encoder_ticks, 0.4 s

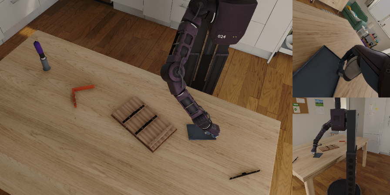R joints 60 26 -115 71 -57 23 103, 416 -31 22, 0 0 -100, -2 100 0, 0, tips 15 34 90, 16 45 91, 6 38 53, -8 36 47, -18 35 43. Torso joints 791. Base. Camera 1107 -448 1208, -62 5 -79, 1 100 6
2729,2341,734,2860,1401,2307,3223,0,15,34,90,16,45,91,6,38,53,-8,36,47,-18,35,43,791,0,0,2048

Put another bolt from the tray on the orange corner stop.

2829,2366,664,2974,1377,2274,3324,0,15,37,89,16,41,89,6,38,53,-8,36,47,-18,35,43,791,0,0,2048
